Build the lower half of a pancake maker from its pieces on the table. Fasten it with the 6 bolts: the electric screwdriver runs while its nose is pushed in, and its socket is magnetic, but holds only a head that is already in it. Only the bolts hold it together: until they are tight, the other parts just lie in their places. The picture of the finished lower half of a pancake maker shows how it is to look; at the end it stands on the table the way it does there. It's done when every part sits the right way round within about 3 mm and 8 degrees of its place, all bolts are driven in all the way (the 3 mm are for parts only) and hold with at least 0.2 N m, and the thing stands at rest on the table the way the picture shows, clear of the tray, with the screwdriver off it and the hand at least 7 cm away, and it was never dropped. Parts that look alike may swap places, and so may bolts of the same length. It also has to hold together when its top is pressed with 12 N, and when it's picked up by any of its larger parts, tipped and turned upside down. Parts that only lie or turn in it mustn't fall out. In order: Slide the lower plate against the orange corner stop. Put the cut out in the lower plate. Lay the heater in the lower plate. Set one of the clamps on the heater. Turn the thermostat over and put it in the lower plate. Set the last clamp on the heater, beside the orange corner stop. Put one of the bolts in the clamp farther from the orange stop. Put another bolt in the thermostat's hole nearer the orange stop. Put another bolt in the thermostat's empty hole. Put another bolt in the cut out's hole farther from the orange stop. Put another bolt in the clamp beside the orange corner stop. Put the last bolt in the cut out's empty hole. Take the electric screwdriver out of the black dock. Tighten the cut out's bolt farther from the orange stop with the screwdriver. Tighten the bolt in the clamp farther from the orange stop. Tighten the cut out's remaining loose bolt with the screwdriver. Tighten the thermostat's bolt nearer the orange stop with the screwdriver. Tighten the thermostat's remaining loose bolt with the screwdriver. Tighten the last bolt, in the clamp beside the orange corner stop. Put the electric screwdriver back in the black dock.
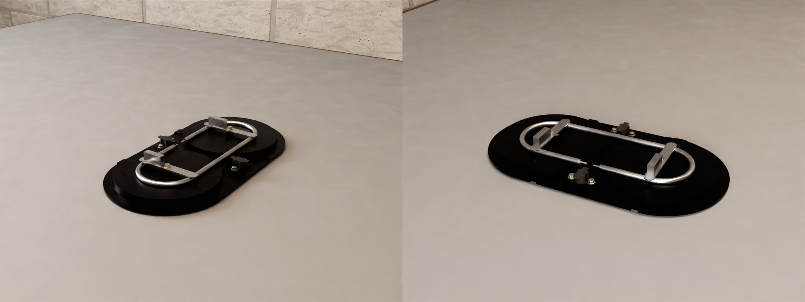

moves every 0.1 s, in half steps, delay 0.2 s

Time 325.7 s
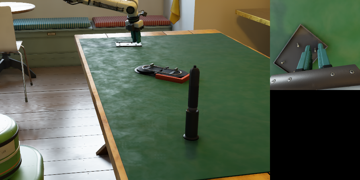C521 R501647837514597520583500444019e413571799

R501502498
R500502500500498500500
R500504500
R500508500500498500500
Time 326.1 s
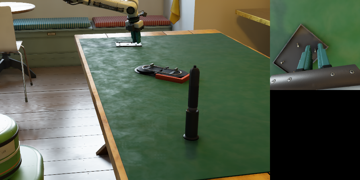C521 R501647837513597520584500445018e414572799

R500510500
R500510500
R500508500
hold
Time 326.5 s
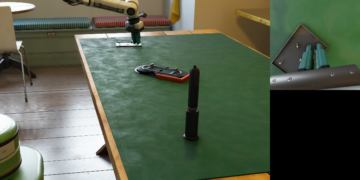C521 R501649837513597520584500446013e414572799

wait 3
R500498500500500500497
hold
hold
R500500500
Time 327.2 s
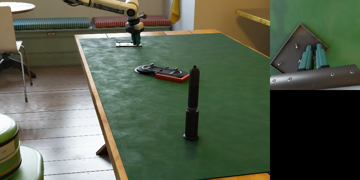C521 R501650837513597520584500446013e414573799

R500500500500500500497
hold
hold
hold
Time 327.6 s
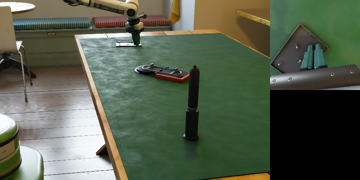C521 R501650837513597520584500446006e415573799

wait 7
R499496502
R499492502
R501482498500502500500
R501474492500504500500
R501464481500510500500
R502460467500520500500
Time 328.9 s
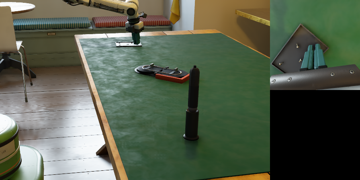C521 R501647837513597520584500445006e414571799

R506456446500532500500
R509456428500542500500
R511458416500550500500
R511464410500554500500
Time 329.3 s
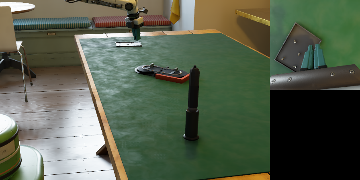C521 R502640830516597518576500435006e410568801

R511472406499556502500
R511484399499558502500
R511492399498560499500
R510498397498560499500
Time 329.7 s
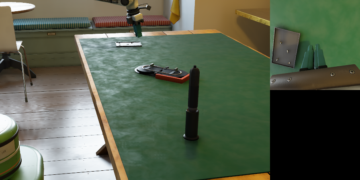C521 R505632809522597511542501409006e407563803

R511498395500560500500
R512500393499562502500
R513504396499560502500
R514512398498558499500
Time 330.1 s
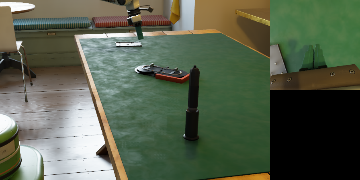C521 R507632791524597502505501400006e409562803

R512522402498556499500
R511534406500554500500
R513542413500552500500
R510546418500548500500
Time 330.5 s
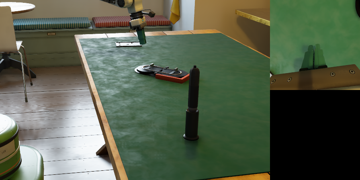C521 R510634770522597491463500407006e417561803

R508546430498542499500
R505542444498532499500
R503536465500520500500e522524487
R502528479500510500500
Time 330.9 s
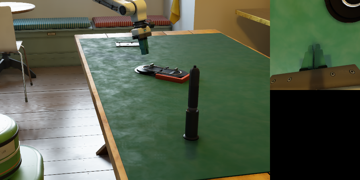C521 R512645751518597484431500427006e430565799

R499520491500504500500
R501510498500502500500
R501506498
hold
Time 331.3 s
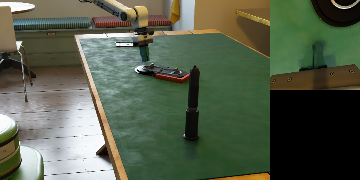C521 R513650747516597482426500433006e432568798

hold
hold
hold
R500502500500500500508
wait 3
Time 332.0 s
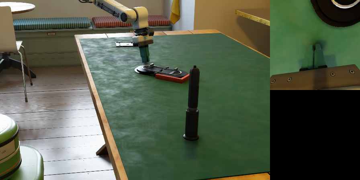C521 R513651747516597483426500433006e432568798

hold
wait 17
R498498499497500497500
R498492499490500492500
R500490500479500483508
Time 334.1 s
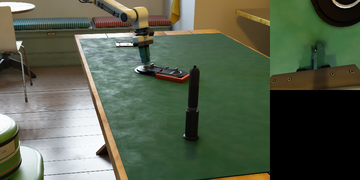C521 R513651747516597482426500433014e432568798

R501490503465500469500
R499492502454500458500
R497492503449500454500
R497492503449500454500
